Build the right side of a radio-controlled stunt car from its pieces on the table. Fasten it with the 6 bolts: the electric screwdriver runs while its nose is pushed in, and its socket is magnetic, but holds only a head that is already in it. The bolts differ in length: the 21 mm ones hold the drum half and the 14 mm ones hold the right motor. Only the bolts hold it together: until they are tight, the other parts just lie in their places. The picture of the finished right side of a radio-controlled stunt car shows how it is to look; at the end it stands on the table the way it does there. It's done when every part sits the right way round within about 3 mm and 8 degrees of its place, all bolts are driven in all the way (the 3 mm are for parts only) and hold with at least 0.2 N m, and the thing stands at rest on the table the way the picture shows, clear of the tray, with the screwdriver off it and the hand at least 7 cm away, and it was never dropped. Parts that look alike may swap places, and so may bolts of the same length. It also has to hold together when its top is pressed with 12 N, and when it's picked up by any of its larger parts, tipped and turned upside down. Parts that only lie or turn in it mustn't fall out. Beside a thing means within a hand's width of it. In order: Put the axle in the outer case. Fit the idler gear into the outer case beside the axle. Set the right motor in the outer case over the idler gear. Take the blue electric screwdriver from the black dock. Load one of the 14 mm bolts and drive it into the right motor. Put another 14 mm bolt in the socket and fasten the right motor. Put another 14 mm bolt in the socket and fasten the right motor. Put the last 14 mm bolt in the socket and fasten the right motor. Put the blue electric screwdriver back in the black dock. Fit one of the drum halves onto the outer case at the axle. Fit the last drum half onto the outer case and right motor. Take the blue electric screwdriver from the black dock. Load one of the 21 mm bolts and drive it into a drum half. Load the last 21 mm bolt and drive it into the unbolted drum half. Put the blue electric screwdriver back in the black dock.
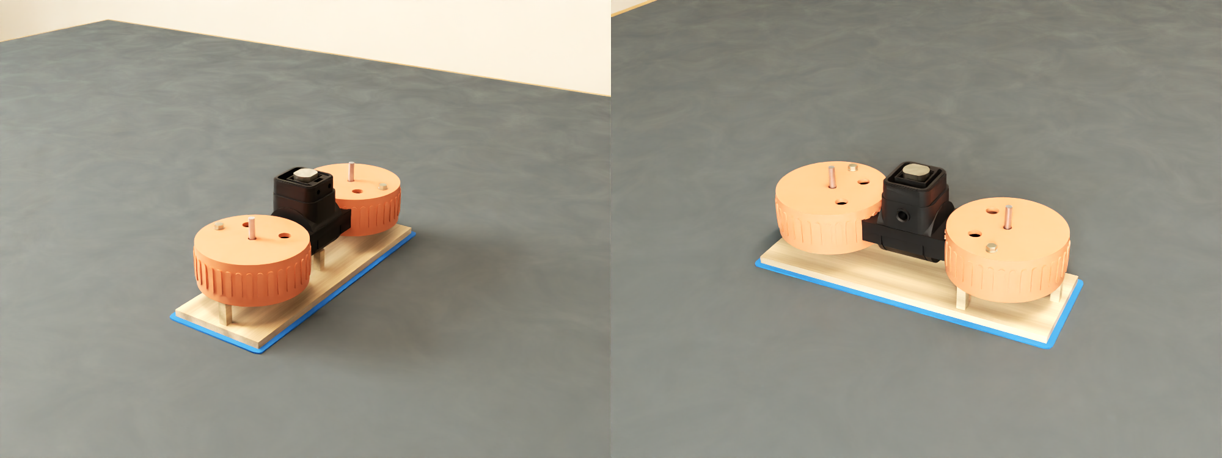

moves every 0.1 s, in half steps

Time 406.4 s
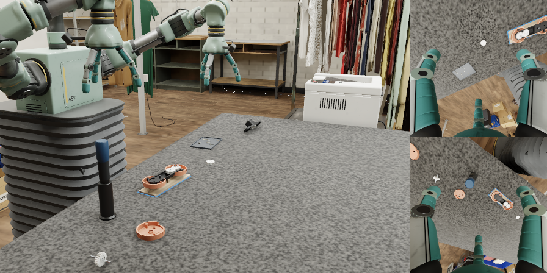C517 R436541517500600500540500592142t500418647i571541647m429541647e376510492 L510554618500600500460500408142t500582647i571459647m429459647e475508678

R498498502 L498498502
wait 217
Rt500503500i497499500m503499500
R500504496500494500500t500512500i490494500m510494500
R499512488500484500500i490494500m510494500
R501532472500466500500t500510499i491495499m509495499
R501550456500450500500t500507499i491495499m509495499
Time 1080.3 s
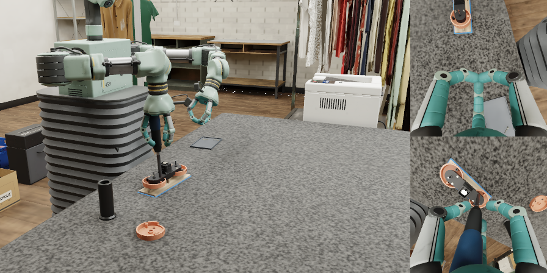C517 R467592553504600502468503405040t500474647i522512647m475521647e397534532 L493600631466582453406471517000t500507633i507496633m494496632e506546728

Rm486496502
Rm491492500
Rt500506500i496498500m496497499
R496536498m502500499
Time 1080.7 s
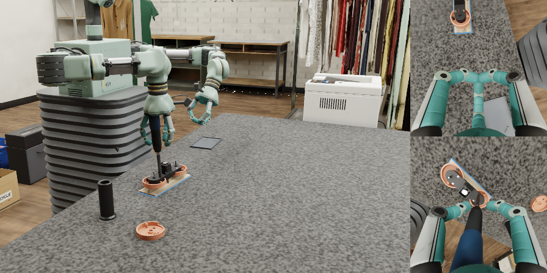C517 R467592553504600502468503405041t500477647i521512647m465515647e397534532 L493600631466582453406471517000t500507633i507496633m494496632e506546728

R496538498i496498500m504503499
R496540498t500506500i495498500m503503500
Rt500505500i496498500
R496542496t500505500i496498500
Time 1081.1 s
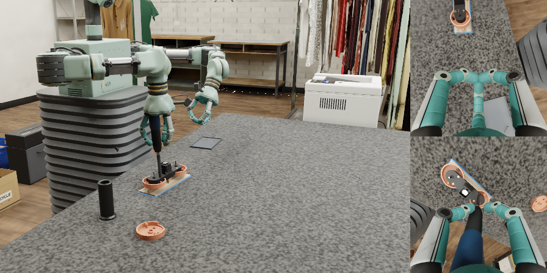C517 R467592553504600502468503405033t500483647i517510647m468518647e397534532 L493600631466582453406471517000t500507633i507496633m494496632e506546728

Rt500506500i496497500
Rt500506500i496497500
Rt500506500i495497500
Rt500506500i495497500
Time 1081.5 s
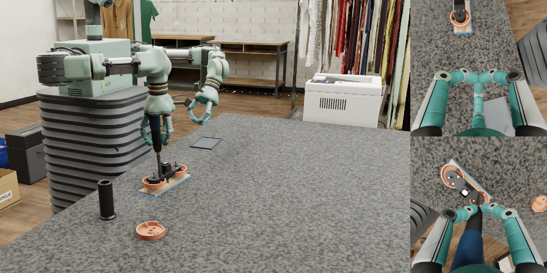C517 R467592553504600502468503405025t500489648i512506647m468518647e397534532 L493600631466582453406471517000t500507633i507496633m494496632e506546728

R494538497t500500499i495497500
Ri495497500
Ri495497500
Rt500503499i498499499m503498499
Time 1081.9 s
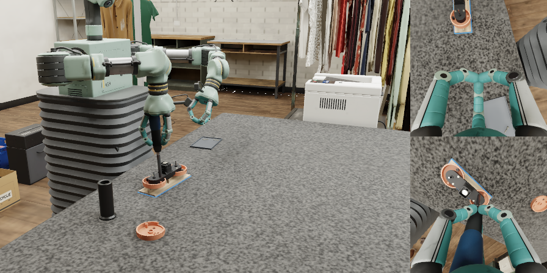C517 R467592553504600502468503405021t500489647i506503647m468518647e397534532 L493600631466582453406471517000t500507633i507496633m494496632e506546728

Rt500514494i487493491m516491495
Rt500523487i477487480m528484487
Rt500527482i472484473m534480481
Ri474484475
Rt500525483m532480482
R496530496
R496520496
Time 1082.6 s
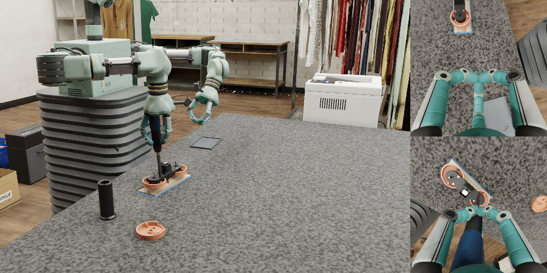C517 R467592553504600502468503405014t500492646i503502644m471518646e397534532 L493600631466582453406471517000t500507633i507496633m494496632e506546728

R496510496
R494502499
R494498497
R494498497502500498500m532481482
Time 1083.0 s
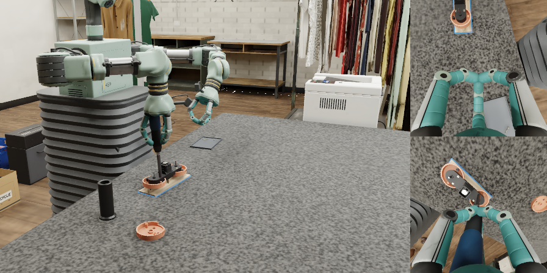C517 R467592553503600503468504405014t500492646i503502644m471517646e397534532 L493600630466582453406471517000t500507633i507496633m494496632e506546728

R491498491507500495500
R486500481515500492500i475485476
R482500470523500489500
R480502462529500487500
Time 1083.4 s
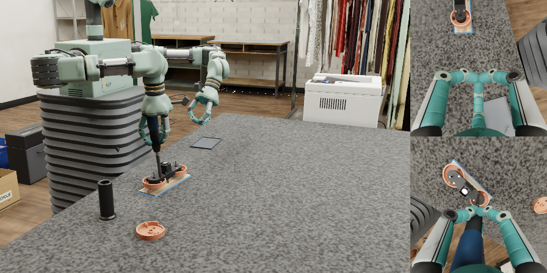C517 R466592551507599509469511406014t500492646i503502644m472518646e392535530 L493600630466582453406471517000t500507633i507496633m494496632e506546728

R479504458533500486500
R477506458535500486500
R480504464531500488500
hold
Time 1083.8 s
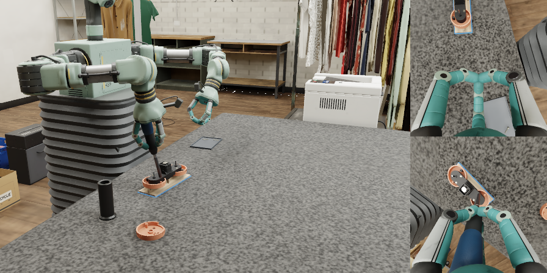C517 R463592545514595527470530409014t500492646i503502644m473518646e384539528 L493600630466582453406471517000t500507633i507496633m494496632e506546728

R493502489
hold
R496498500500500500500
hold
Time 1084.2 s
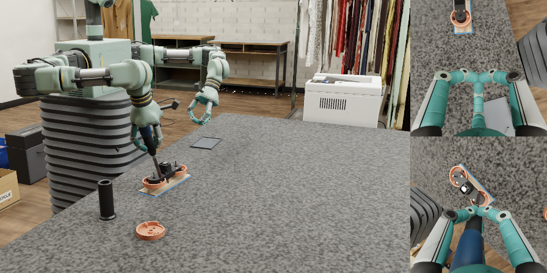C517 R462592544516594531471535411013t500492646i503502644m473518646e382541528 L493600630466582453406471517000t500507633i507496633m494496632e506546728

hold
R498498502e512510501
hold
hold
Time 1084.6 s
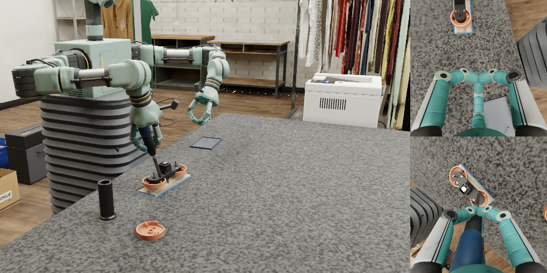C517 R462592543517594531471535411013t500492646i503502644m473518646e382541528 L493600630466582453406471517000t500507633i507496633m494496632e506546728

hold
hold
hold
hold
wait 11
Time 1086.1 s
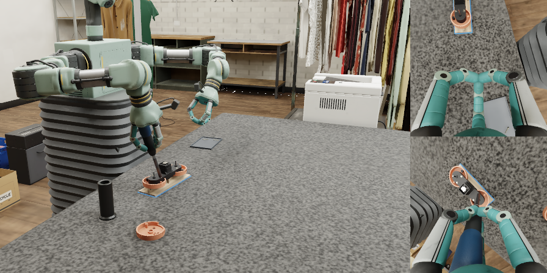C517 R462592543517594531471535411013t500492646i502502644m474518646e382542528 L493600630466582453406471517000t500507633i507496633m494496632e506546728

hold
hold
hold
hold
hold
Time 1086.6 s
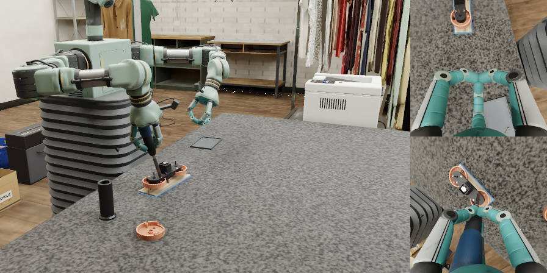C517 R462592543517594531471535411013t500492646i502502644m474518646e382542528 L493600630466582453406471517000t500507633i507496633m494496632e506546728

hold
hold
hold
hold
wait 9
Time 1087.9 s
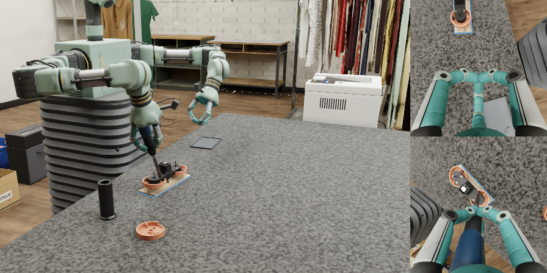C517 R462592543517594531471535411013t500492646i502502644m474518646e382542528 L493600630466582453406471517000t500507633i507496633m494496632e506546728

hold
hold
hold
hold
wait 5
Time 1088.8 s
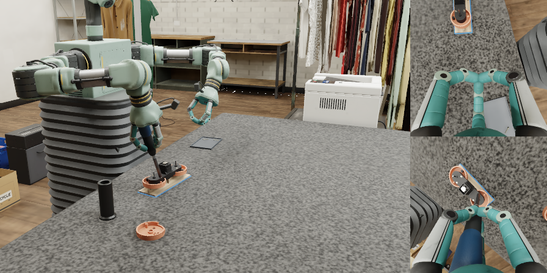C517 R462592543517594531471534411013t500492646i502502644m474518646e382542528 L493600630466582453406471517000t500507633i507496633m494496632e506546728

hold
hold
hold
hold
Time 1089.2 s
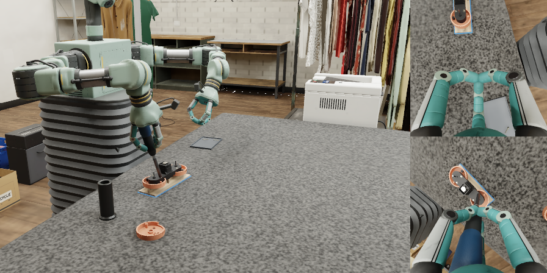C517 R462592543517594531471534411013t500492646i502502644m474518646e382542528 L493600630466582453406471517000t500507633i507496633m494496632e506546728

hold
hold
hold
hold
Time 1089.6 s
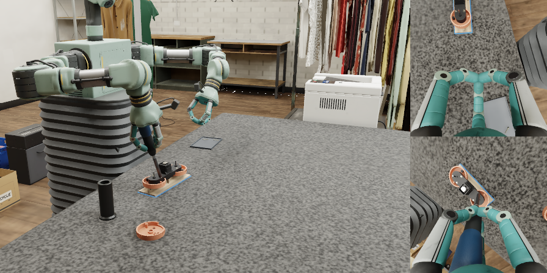C517 R462592543517594531471534411013t500492646i502502644m474518646e382542528 L493600630466582453406471517000t500507633i507496633m494496632e506546728

hold
hold
hold
hold
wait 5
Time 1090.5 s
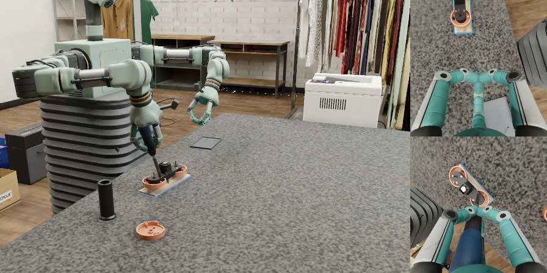C517 R462592543517594531471534411012t500492646i502502644m474518646e382542528 L493600630466582453406471517000t500507633i507496633m494496632e506546728

hold
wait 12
R498496504
R498492504
R498480504
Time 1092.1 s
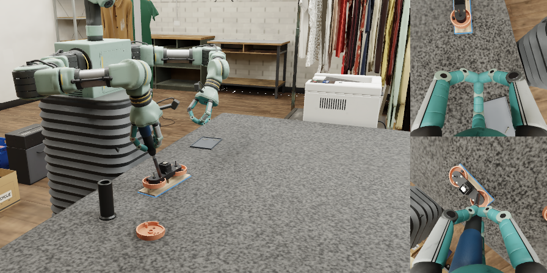C517 R462592543517594531471534411012t500492646i502502644m474518646e382542528 L493600630466582453406471517000t500507633i507496633m494496632e506546728

R498464504
R498436504
R500416502500498502500
R500404502
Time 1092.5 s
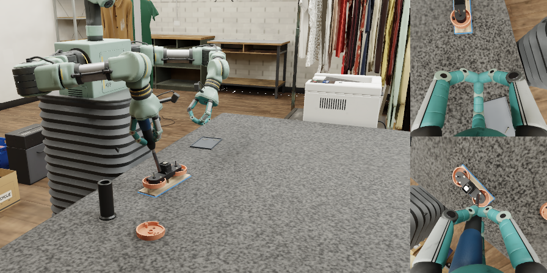C517 R462586543516594531471534411012t500492646i502502644m474519646e382539528 L493600630466582453406471517000t500507633i507496633m494496632e506546728

R500406502
R498422502
R498440502
R498462502
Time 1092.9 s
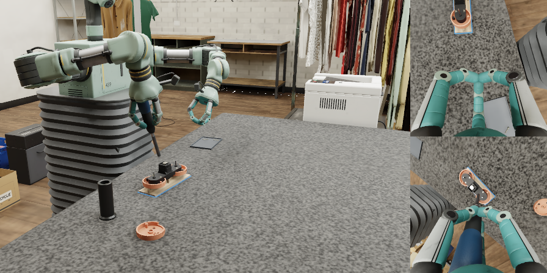C517 R462573543516594531471534411012t500492646i502502644m474519646e384533529 L493600630466582453406471517000t500507633i507496633m494496632e506546728

hold
hold
hold
hold
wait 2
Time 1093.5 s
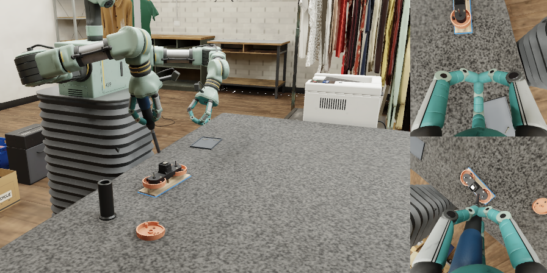C517 R463571543515594531471534411012t500492646i502502644m474519646e385532529 L493600630466582453406471517000t500507633i507496633m494496632e506546728

B500498500
B500489500
B500475501
B500460502
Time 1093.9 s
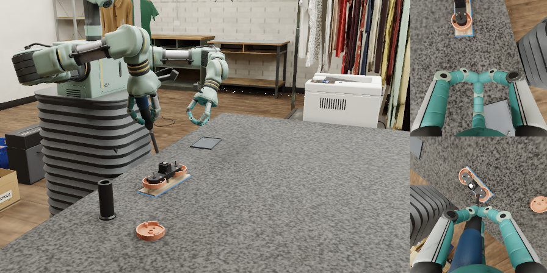C517 R461571539515594530471533410012t500492646i502502644m474519646e383532525 L491600626466581452406471517000t500507633i507496633m494496632e504546724

B500451502
B500447502
B499451502
B499462502
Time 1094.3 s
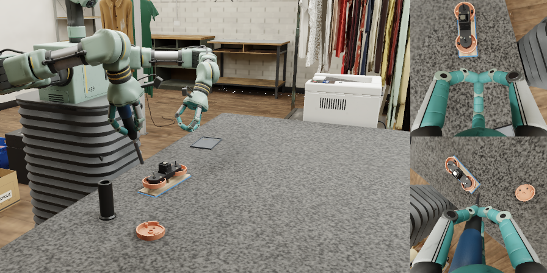C517 R452572518515594532472535411012t500493646i502502644m474519646e376532507 L482600605467582453406471516000t500507633i507496633m494496632e495546706

B500478501
hold
hold
R501494508
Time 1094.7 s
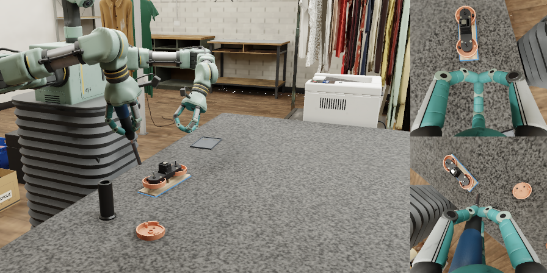C517 R452571517515594531472534410012t500493646i502502644m474519646e374532501 L482600604467581452406471516000t500507633i507496633m494496632e493546702

hold
hold
hold
hold
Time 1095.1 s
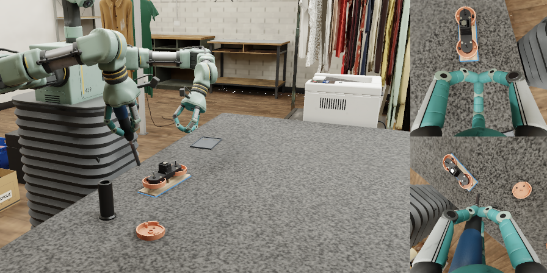C517 R451571516515594531472534410012t500493646i502502644m474519646e374532501 L481600603467582453406471516000t500507633i507496633m494496632e493546701

hold
hold
hold
hold
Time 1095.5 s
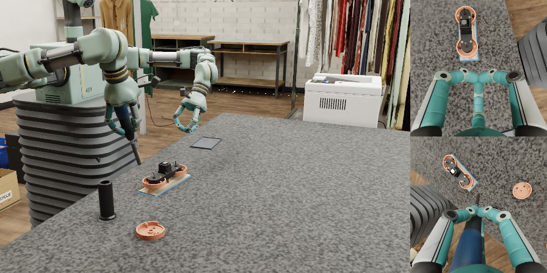C517 R452571517515594531472534410012t500493646i502502644m474519646e374532501 L481600603467582453406471516000t500507633i507496633m494496632e493546701

hold
hold
hold
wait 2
R496492502498500502500
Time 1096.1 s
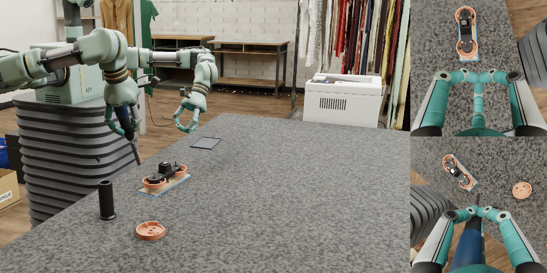C517 R451571516515594531472534410012t500493646i502502644m474519646e374532501 L481600603467582453406471516000t500507633i507496633m494496632e493546701

R490486497496502504500
R479478488489504509500
R459470476482506516500
R444470466472508521500
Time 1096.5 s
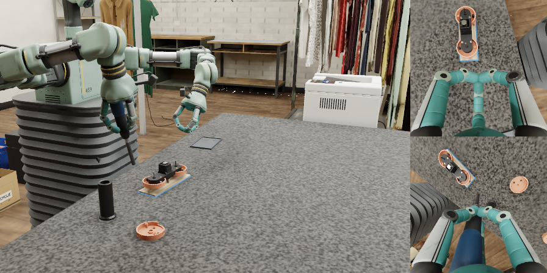C517 R448569514511596525468528409012t500493646i502502644m474519646e373530502 L481600603467582453406471516000t500507633i507496633m494496632e493546701

R435480457467510526500
R437496459467512526500
R448514466474510523500
R461522478482506516500
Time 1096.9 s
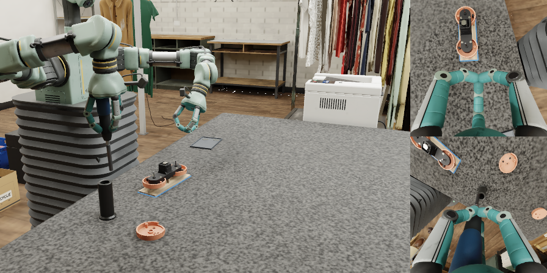C517 R439569507500600510461509408012t500493646i502502644m475518646e370526502 L481600603467582453406471516000t500507633i507496633m494496632e493546701

R477524491489504509500
R488516499
hold
hold
